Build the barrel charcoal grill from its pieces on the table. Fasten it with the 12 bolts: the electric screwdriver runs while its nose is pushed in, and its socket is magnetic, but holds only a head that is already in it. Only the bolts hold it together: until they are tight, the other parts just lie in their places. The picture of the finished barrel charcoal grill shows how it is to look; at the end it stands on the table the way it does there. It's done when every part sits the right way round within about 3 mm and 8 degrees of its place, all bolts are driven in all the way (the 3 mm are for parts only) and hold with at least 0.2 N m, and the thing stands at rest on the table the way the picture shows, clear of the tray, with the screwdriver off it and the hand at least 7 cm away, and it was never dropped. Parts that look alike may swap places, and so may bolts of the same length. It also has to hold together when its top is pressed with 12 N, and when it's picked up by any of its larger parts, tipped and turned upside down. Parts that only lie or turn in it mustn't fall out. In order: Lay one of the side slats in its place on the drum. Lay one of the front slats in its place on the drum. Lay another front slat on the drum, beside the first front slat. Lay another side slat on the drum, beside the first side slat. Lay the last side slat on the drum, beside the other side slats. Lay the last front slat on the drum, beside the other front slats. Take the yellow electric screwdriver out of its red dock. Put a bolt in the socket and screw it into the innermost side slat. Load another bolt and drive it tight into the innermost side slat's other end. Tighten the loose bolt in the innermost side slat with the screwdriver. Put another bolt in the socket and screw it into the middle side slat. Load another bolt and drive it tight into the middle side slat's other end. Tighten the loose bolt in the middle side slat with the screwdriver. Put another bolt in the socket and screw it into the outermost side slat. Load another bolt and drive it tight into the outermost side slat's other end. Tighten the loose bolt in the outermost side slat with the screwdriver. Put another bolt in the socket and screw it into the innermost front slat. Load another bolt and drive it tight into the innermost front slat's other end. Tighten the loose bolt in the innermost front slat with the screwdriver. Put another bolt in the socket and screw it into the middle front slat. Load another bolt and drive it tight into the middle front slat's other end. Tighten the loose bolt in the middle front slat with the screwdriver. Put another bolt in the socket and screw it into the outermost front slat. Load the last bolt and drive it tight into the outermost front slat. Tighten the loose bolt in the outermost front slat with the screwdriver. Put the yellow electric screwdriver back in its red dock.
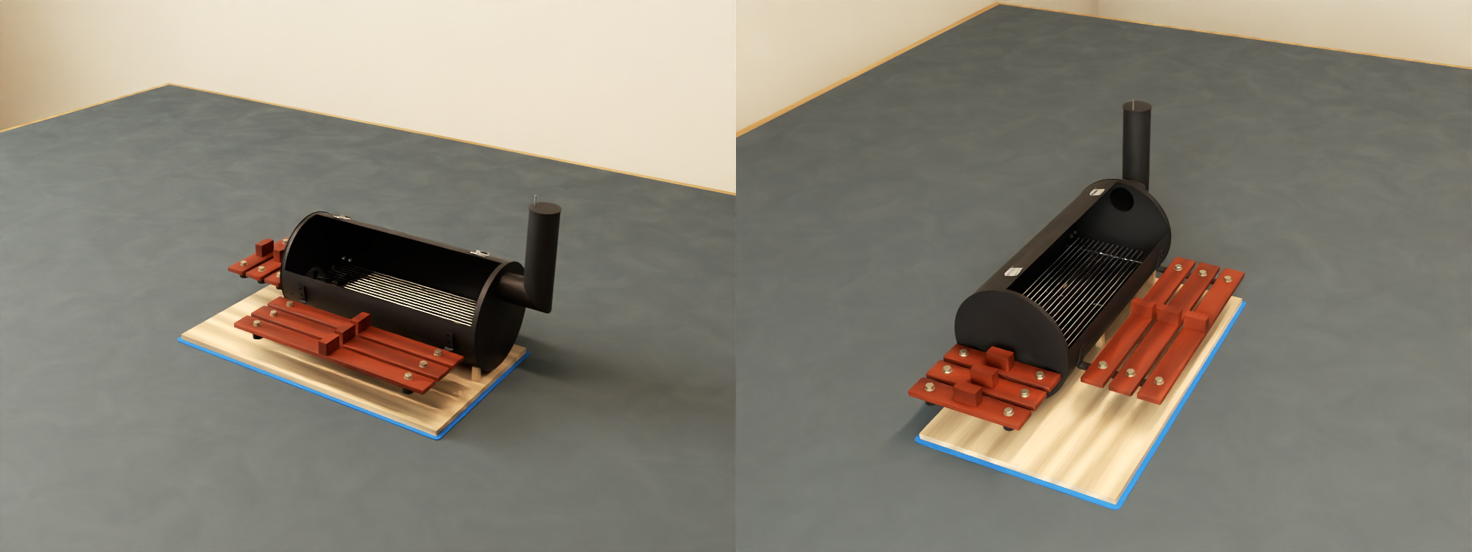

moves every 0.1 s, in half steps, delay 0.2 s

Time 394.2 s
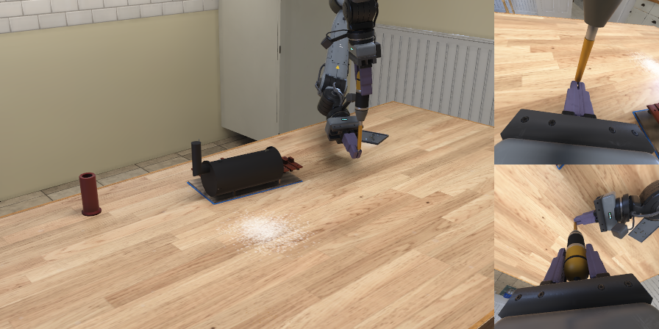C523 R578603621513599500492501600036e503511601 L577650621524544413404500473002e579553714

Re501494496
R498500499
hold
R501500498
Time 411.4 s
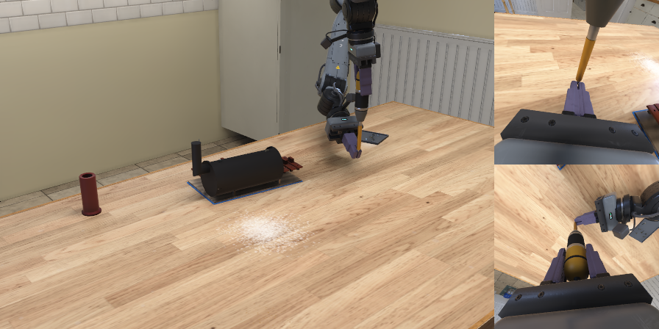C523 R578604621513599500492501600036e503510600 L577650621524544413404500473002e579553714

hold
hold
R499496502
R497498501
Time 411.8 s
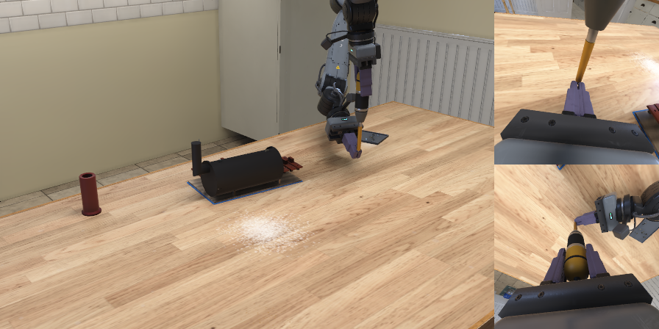C523 R578604621513599500492501600036e504510600 L577649621524544413404500473002e579553714

R497498497
hold
R502496494
R505496498
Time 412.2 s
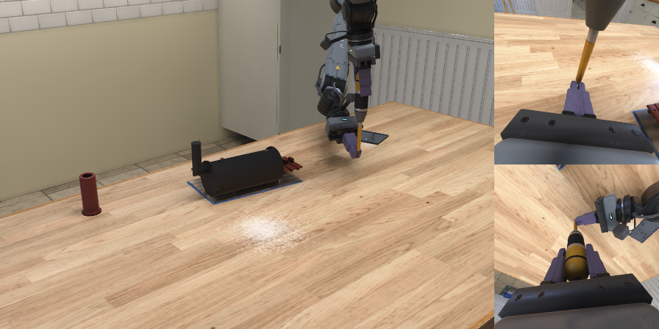C523 R577604621514599501492500600036e503511600 L577650621524544413404500473002e579553714

R504496500
R504496501
hold
hold
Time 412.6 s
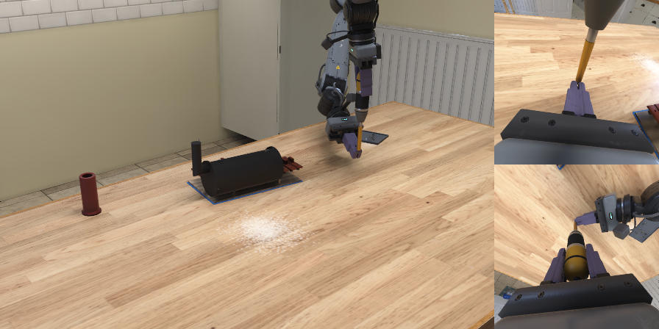C523 R578604621513599501492500600036e504510601 L577649621524544413404500473002e579553714

hold
hold
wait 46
R498496499501494498500
R497496501501486498500
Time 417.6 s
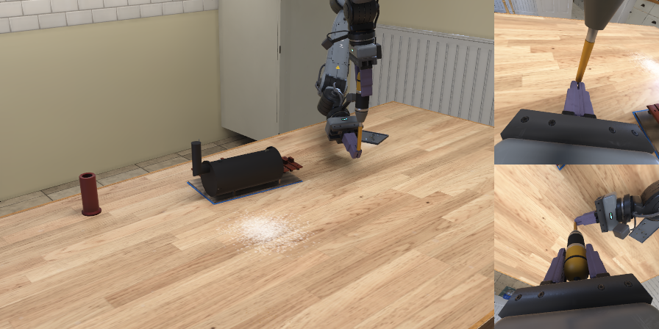C523 R578604621513599501492500600036e504510601 L577649621524544413404500473002e579553714

R497496501498476499500
R499496502500468500500
R502496501500466500500
R500498500500472500500
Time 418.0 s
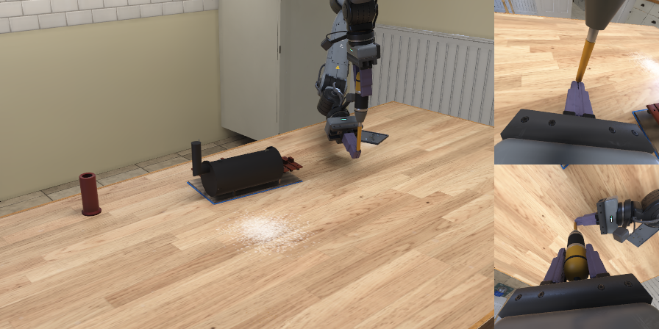C523 R577604621513599503475501597036e504509600 L577650621524544413404500473000e579553714

R500500500500488500500
R500500500500504500500
hold
hold
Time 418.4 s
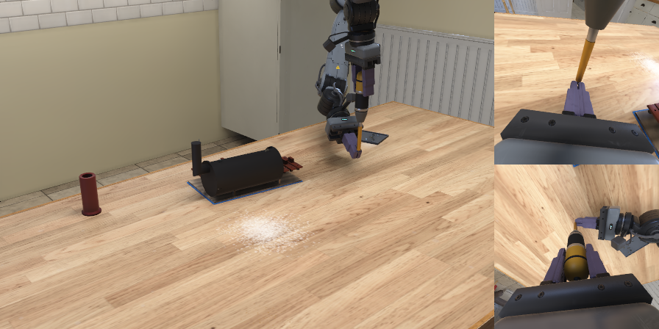C523 R577604621512599504464500593036e504509600 L577650621524544413404500473002e579553714

hold
hold
hold
hold
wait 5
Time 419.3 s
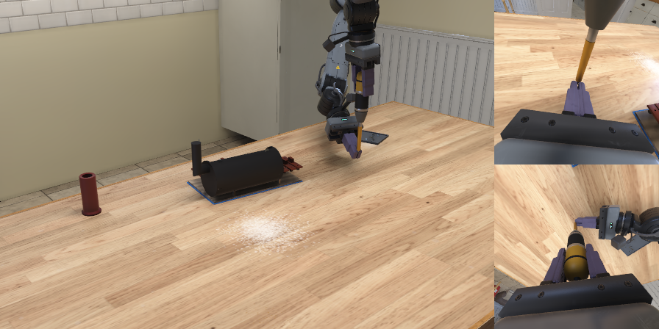C523 R577604621512599504466501594036e504509600 L577650621524544414404500473002e579553714

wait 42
L501500498500500500515
L501500498500500500507
hold
hold
hold
hold
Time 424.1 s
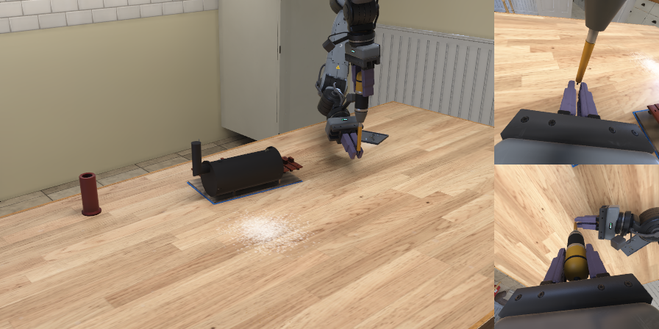C523 R577604621512599504466501594036e504509600 L577650621524544414404500473017e579553714

hold
hold
R501488498 L498502510
R500466500e498478488 L492504531
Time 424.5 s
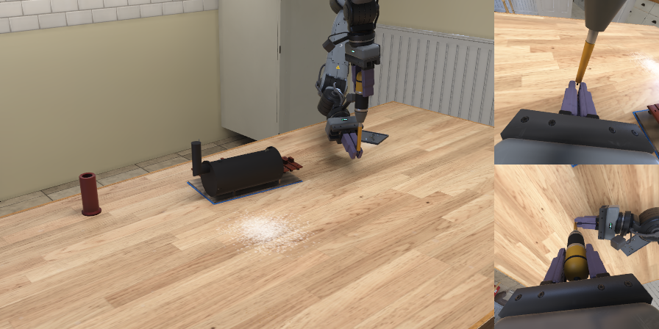C523 R577604621512599504466500594036e504509600 L577650621524544413404500473008e579553714

R490446498501500498500 L491506555500496506500
R463438496502498494500 L496508571500488522500
R435444492504494491500 L500508575501482537500
R415466488505492487500 L503506559500476543500
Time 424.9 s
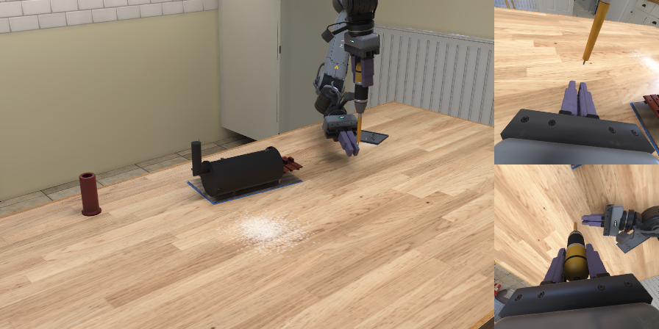C523 R574594621514599505465501594036e499504595 L576651632524546415405493469008e584554721

R404484488507492488500 L508504544500472545500
R397496488507490488500e372496469 L507502537500470545500
R402498487504490489500 L510502536500470545500
R398500486505490493500 L511502532500468543500
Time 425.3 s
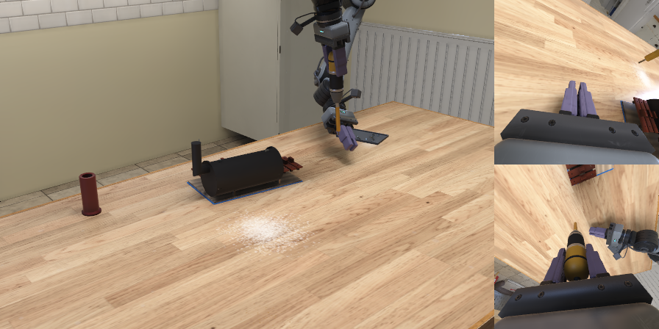C523 R551590617525596510458501591036e472503585 L577652644524555420424459449008e592553731

R398500486504490495500 L509502532500468543500
R398502486501488496500 L507502531500466543500
R397502488501488498500e399476512 L509502532501466541500
R398500486500490500500 L510502530501464541500
